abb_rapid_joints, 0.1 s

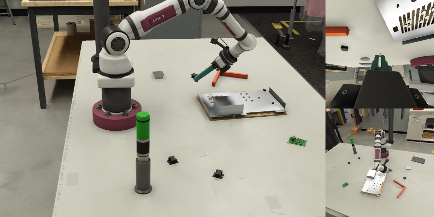R joints -14 61 75 -5 102 -1, 318 194 823, -66 30 -69, -46 -89 6, 6. Camera 1 -1324 1496, 11 88 -47, 99 -11 2
MoveAbsJ [-14.2,60.9,74.8,-4.7,101.6,-1.2], vmax, fine, tool0;
g_MoveTo 6.2;

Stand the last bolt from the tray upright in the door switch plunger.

MoveAbsJ [-8.6,66.1,67.1,-10.2,110.1,-9.5], vmax, fine, tool0;
g_MoveTo 3.5;
